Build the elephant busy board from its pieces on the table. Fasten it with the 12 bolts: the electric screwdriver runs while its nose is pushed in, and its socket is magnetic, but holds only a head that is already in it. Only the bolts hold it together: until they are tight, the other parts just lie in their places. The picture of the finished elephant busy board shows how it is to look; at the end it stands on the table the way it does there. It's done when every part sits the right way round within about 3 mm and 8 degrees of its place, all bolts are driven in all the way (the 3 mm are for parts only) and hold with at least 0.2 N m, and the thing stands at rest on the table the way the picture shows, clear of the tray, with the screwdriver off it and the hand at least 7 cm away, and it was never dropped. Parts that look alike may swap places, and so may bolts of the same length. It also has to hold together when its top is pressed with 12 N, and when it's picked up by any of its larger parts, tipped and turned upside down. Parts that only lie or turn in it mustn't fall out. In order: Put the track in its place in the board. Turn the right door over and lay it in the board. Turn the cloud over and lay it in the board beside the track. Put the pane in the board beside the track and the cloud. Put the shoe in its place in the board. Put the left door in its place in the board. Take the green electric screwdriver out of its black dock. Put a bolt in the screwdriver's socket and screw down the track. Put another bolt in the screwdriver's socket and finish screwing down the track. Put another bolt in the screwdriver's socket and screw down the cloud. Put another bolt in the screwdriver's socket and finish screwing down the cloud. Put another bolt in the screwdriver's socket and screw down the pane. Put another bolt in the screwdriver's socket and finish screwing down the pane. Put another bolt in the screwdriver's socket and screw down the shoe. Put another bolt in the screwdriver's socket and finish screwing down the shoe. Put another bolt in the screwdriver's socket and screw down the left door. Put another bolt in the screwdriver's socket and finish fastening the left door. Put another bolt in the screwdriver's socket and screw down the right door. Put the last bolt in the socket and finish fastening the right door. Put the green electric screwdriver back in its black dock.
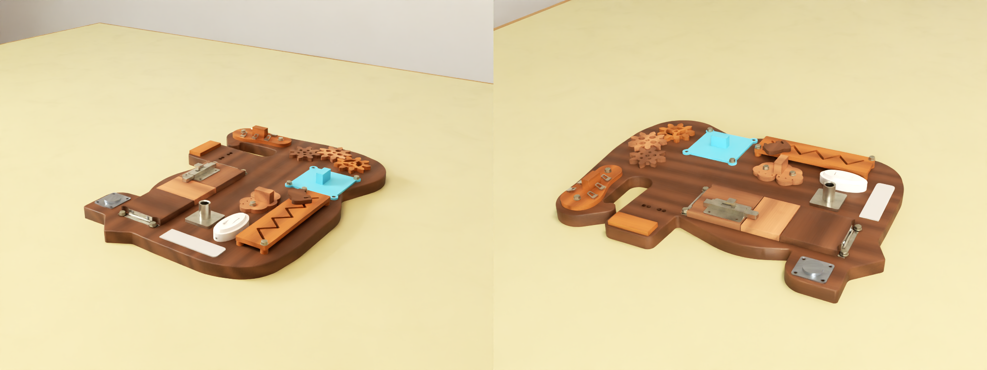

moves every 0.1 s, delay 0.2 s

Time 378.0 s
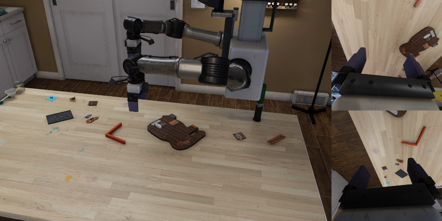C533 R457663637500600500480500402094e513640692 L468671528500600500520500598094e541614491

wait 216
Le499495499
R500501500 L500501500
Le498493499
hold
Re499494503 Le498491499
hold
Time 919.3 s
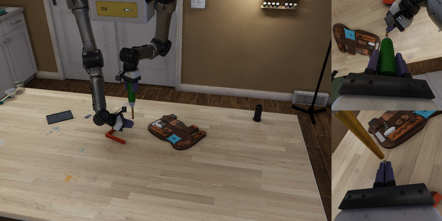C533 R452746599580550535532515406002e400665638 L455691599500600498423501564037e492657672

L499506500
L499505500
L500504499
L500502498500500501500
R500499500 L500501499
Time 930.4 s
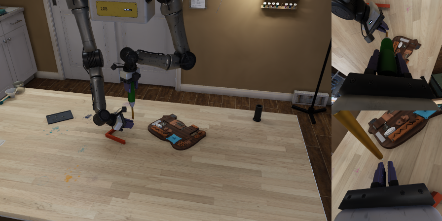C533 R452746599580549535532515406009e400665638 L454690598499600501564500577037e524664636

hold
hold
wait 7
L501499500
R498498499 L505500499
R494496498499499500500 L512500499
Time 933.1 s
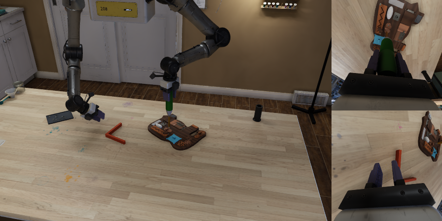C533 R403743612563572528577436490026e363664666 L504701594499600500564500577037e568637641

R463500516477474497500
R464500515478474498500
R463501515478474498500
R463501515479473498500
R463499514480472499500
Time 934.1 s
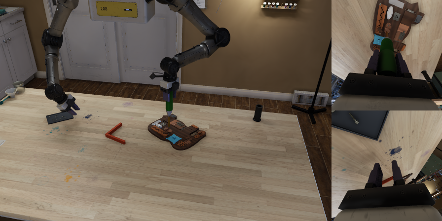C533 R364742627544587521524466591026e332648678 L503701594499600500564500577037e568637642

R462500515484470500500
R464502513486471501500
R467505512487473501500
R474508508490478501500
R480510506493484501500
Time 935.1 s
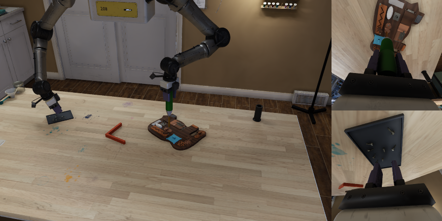C533 R339747636532594515457500590026e322639679 L503701594499600500564500577037e568637642

hold
hold
hold
hold
hold
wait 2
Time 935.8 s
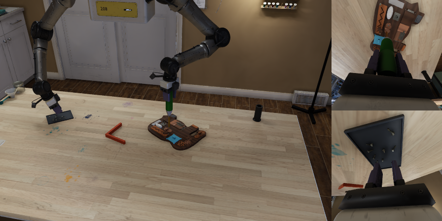C533 R339747636531594515458500591026e322639679 L503701594499600500564500577037e568637642

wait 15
R500500499500499500483 L501499500
R499504499 L501502499
R499508498500498500500 L501506499
R499511499500498500500 L500507499
R499513500 L500505499
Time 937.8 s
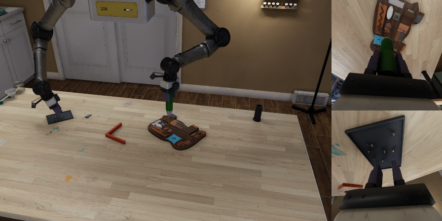C533 R339748636531594515457500590021e323640678 L504702594499600500564500577037e568637641

R500512501 L500502500
R500509499 L500502500
R499506499 L500502500
R500504500500500500492 L500501499
L501501500
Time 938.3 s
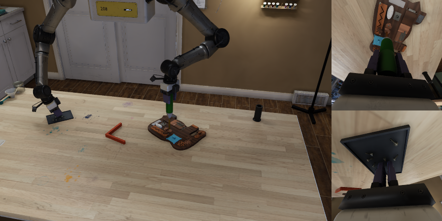C533 R338754636531594516455500589008e326644675 L504705594499600500564500577037e567638642

R500501500 L500502500
hold
hold
hold
hold
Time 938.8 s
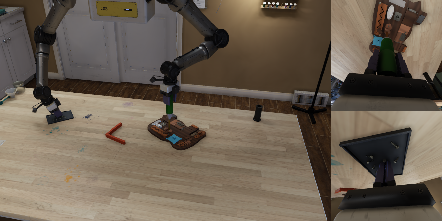C533 R338754636531594516455500589002e326644675 L504706594500600500564500577037e566638642

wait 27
R501496500 L501500500
R501491499 L501502500
R502484499501502500500 L500503500
R505479499502504500500 L500503500
R511477497504508500500 L500503500
R520479495506514499500e498495509 L500504501
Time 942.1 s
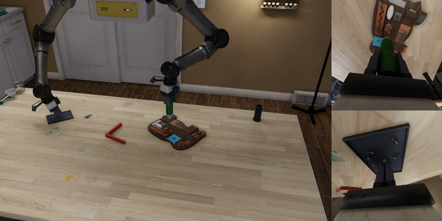C533 R339750636531594516457499590002e323640678 L504707594499600500564500577037e566638642

R529482490509521499500
R536485488513527499500
R538485486515529499500 L500502500
R537485487516530499500
R538486488516530500500
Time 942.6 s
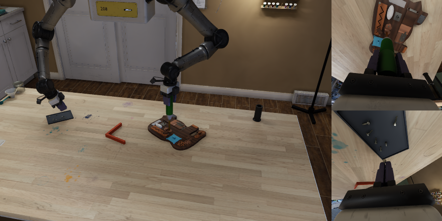C533 R352740631538591519490484598002e325641680 L504708594499600500564500577037e566639642

R540488489517530500500
R541490489518529500500
R540492488519529501500e527519498 L500503500
R539494487520528501500
R540496488520528501500 L500502500
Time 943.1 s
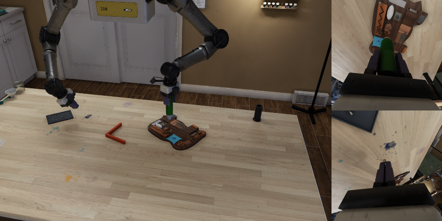C533 R373733625549584523540455580002e335649680 L504708594500600500564500577037e566639642

R539498487521527502500
R539499487522527502500 L500502501
R539500485522526502500
R538501485522526502500
R538501486523525503500 L500502500
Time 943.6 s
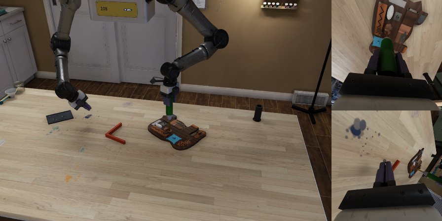C533 R394732618559577527571436529002e352659675 L504708594500600500564500577037e566639642

R538501486524524503500 L500503500
R538503485525524503500
R538505485525523504500
R538508486525522504500
R538511488526522504500
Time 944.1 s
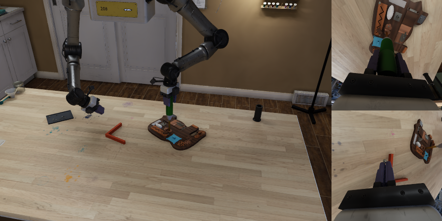C533 R414733611567567530574441467002e370665667 L504708594500600500564500577037e566639642

R538512488527521504500 L500503500
R539512487527520505500
R540513486527520505500
R539514487527519505500
R535513488525517504500
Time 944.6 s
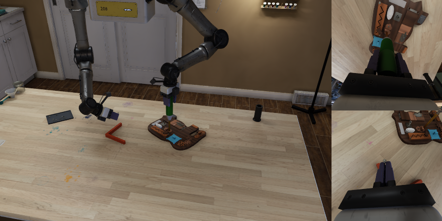C533 R435739604574558534555475421002e389667654 L504709594500600500564500577037e566639642

R530511488521514504500
R521508491516510503500
R513505493510506502500
R505503497
hold
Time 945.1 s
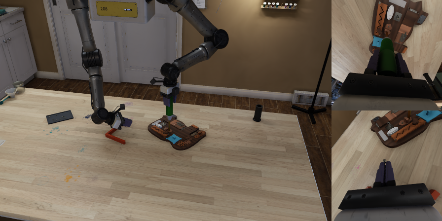C533 R451745599580549535533512407002e400665639 L504709593499600500564500577037e566639642

R499500500500500500500
hold
L500502500
hold
hold
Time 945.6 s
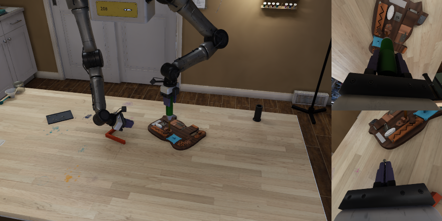C533 R452745598580549535532514406002e400665638 L504709594499600500563500577037e566639642

hold
hold
hold
hold
hold
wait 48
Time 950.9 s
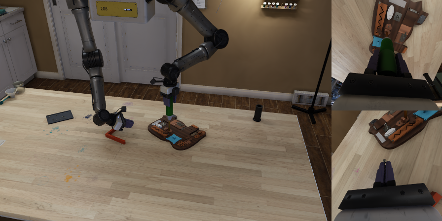C533 R452745598580549535532514406002e400665638 L504709594499600500564500577037e566639642

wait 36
L500499501
L499498499501500499500
L493499491506500496500e486515489
R500500500 L488500484511500493500
L485502481512500491500
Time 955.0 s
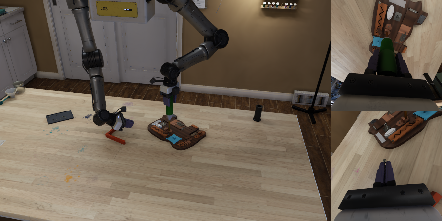C533 R452745598580549535532514406002e400665638 L503708593500600501564499577037e564641640

L485503482512500491500
L486505482512500492500
L486506482512500492500
L486508483511500492500
L488507485510500493500e475510471
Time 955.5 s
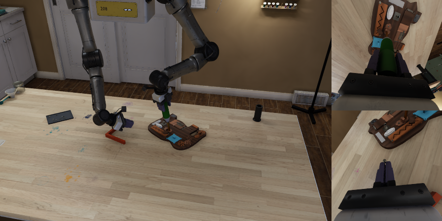C533 R452745598580549535532514406002e400665638 L496710583517595525561470573037e547654623

L494501491e491502479
L499495498
L501491501500500500500e507495493
L498489500e507494490
L495484499499500500500e509493488
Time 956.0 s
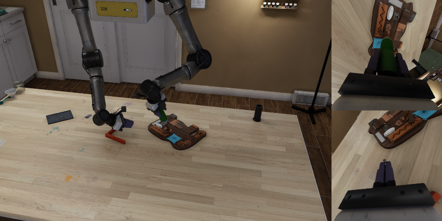C533 R452745599580549535532514406002e400665638 L492711579524590535558457569037e543656614

L491480504497500502500e511492490
L485477509495500504500e511490489
L476475515493500506500e510490488
L468477521491500507500e505494490
L464479526490500508500
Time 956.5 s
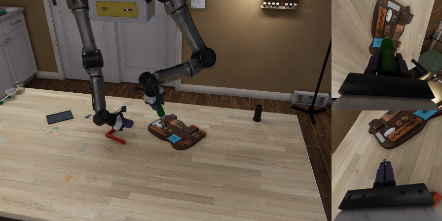C533 R452745598580549535532514406002e400665638 L487702581521593530560464572037e548651608

L461481528489500509500
L460481527489500509500
L460482524489500509500
L462484519491500508500
L468489513493500506500
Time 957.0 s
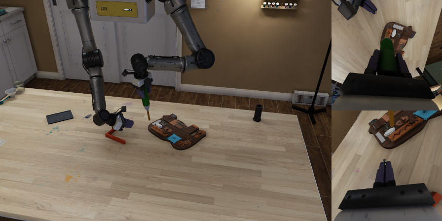C533 R452745598580549535532514406002e400665638 L467691594507599510563488576037e542655612

L476493507496500503500
L486497502498500502500
L493500499
hold
L499499499
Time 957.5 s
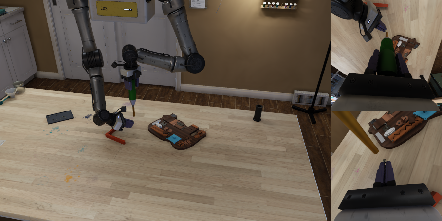C533 R452745598580549535532514406002e400665638 L454688599499600500564501577037e534659613

hold
hold
hold
hold
hold
hold
hold
hold
L500499500
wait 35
L500500500
L501503499
L501505498
